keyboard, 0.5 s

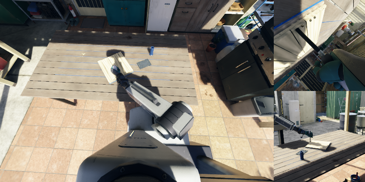R -193 745 556, 11 6 99, -97 21 10, 0, tips 36 65 102, 18 32 75, 5 29 74, -8 26 68, -20 27 69. Base. Camera 883, 0 93 36, 100 0 0

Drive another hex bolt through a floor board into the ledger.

> r6
